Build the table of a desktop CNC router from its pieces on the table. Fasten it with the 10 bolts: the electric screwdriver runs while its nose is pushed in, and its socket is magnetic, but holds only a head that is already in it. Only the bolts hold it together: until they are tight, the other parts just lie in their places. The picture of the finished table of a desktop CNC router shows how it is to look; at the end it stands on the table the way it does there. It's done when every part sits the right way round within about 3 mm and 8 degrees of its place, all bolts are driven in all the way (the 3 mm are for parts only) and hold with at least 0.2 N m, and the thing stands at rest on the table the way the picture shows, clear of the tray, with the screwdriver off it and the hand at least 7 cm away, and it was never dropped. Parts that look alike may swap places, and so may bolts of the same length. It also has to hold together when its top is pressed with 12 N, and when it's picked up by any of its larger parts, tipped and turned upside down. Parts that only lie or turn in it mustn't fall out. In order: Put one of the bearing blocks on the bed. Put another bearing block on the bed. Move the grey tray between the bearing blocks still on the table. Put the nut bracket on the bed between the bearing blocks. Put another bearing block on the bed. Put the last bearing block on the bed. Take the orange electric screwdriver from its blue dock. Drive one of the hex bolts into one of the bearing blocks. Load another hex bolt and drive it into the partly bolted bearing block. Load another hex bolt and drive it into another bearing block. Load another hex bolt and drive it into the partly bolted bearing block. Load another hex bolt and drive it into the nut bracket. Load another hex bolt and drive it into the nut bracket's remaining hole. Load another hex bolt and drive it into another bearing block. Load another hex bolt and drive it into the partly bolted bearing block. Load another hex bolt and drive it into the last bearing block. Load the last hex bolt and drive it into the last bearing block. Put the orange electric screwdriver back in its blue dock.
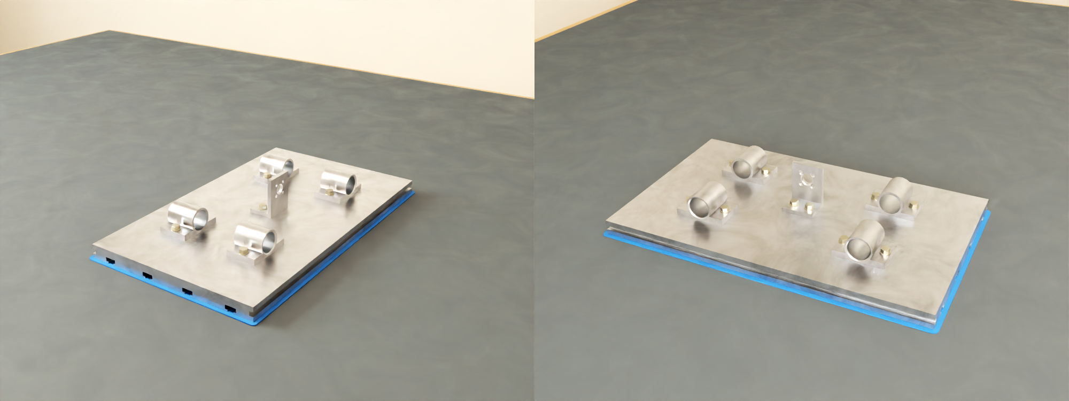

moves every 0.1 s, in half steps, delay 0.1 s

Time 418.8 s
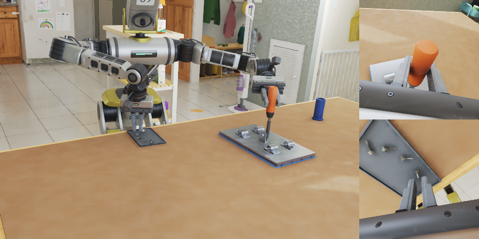C519 R467625571501599517400500503012e400557584 L582590553501539408400500499030e582580674

hold
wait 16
R500502500 L498500501
R500504500496500501500 L498502501
R500508497490500500500 L500506500
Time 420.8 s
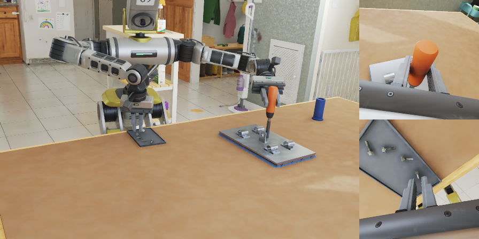C519 R467625570501599517400500503012e400557584 L582590553501539408400500499030e582580674

R502510499487502500500 L500512500
R500510500490502500500 L500516500
R499510498494500499500 L500518503
R499510498 L500522503
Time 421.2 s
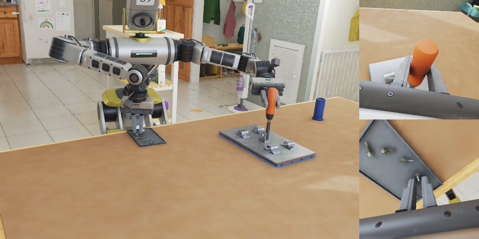C519 R467627570500600509400500504012e399557584 L582591553501539408400500499030e581581675

R499508498 L501522502
L501522502
R500504497500500500489
hold
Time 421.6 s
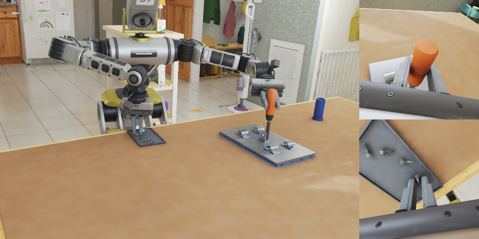C519 R467628570501600509400501503012e399557584 L582592553501538407400500499030e582581676

hold
L502520499
hold
L500520497
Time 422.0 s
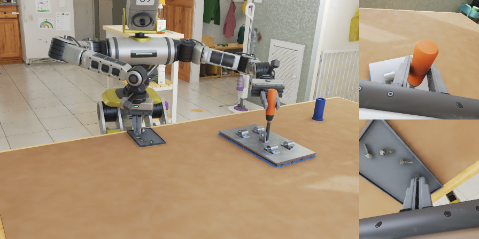C519 R467628570501600509400501503003e399557584 L582592553501538407400500499030e582581676

hold
hold
R500502500
R500500500
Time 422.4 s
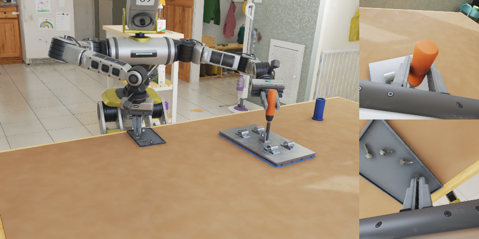C519 R467628570501600509400501503003e399557584 L582592553501538408400500499030e582581675

R502494499
R503484500 L500518497
R503476500
R500478500
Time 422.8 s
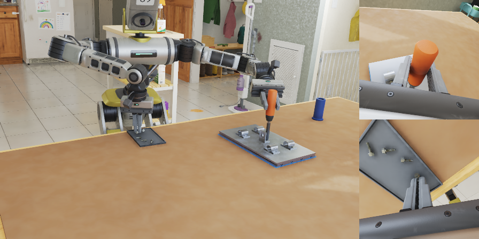C519 R467626570501600509400501503003e399557584 L582593553501538408400500499030e581581675

R500484500 L500520497
R500492500501500502500
hold
hold
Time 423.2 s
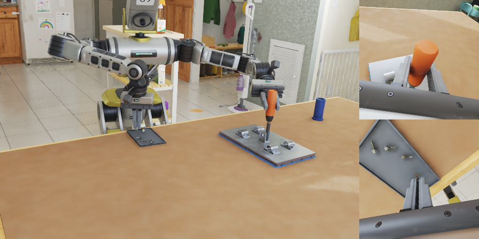C519 R467623571500600509400500503003e399555585 L582593553501539408400500499030e581581675

hold
hold
hold
L500518497
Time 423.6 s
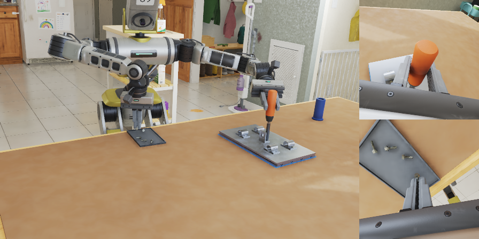C519 R467623570500600509400500503003e399555585 L582593553501539408400500499030e581581675

hold
L500518497
hold
L500518497
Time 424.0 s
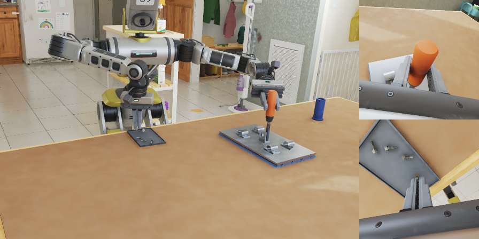C519 R467623570500600509400500503003e399555585 L582593553501539408400500499030e581581675

hold
hold
hold
hold
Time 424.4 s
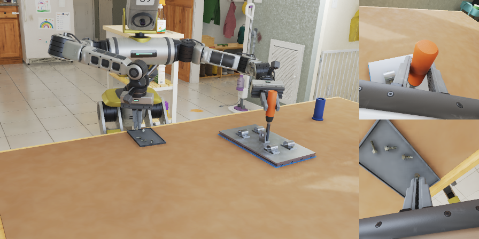C519 R467623570500600509400500503003e399555585 L582593553501539408400500499030e581581675

hold
L499518498
hold
L500518500
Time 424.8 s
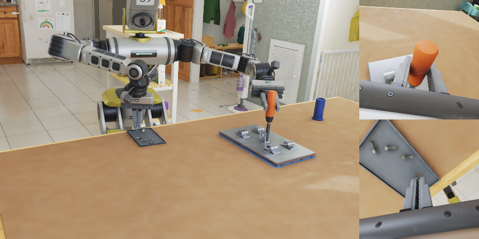C519 R467623570500600509400500503003e399555585 L582593553501539408400500499030e581581675

hold
hold
L499518498
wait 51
R503502500499498498500 L500514500
R509502498498494494500 L500506500
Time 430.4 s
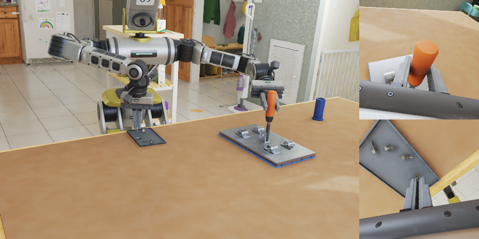C519 R467623570500600509400500503003e399555585 L582593553501538408400501499030e581582675

R517500499497488487500 L499490498
R527502499495480478500 L498470497
R536502500490472472500 L492444499
R541500503485466466500 L479422506
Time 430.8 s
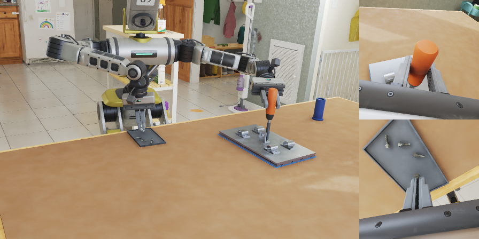C519 R472623570512599506401512491003e397556584 L582589552501539408400500499030e581581674

R548500503483464462500 L466430509
R551500500483464462500 L448442511
R552498497478464463500 L430458515
R550498498476464463500 L420474518e502486499
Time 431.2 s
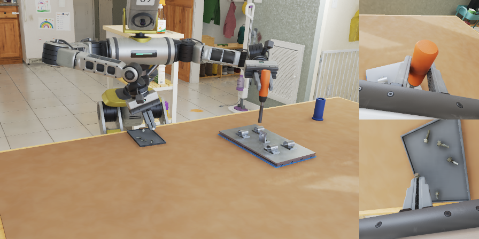C519 R483623570537593501414535462003e392561584 L573575554501540408400500499030e581576673

R548496500473466463500e486524501 L411484520
R548492500470468465500 L404492518e495498484
R548490503467470465500e490520500 L398494517
R548494503467472465500 L400504516e488506469
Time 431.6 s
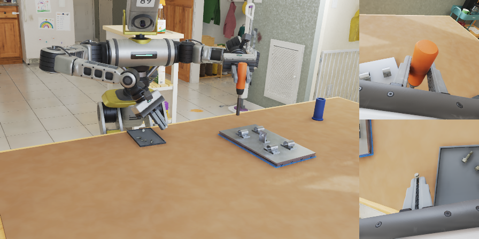C519 R493622570561579494439543434003e389567585 L553572559502539408400500498030e581573672

R548488503463474466500e499522498 L403500519
R547494501462476469500 L404510521e482510461
R547488501459478468500e507528499 L408504520
R544492501459480468500 L417510515e477508455
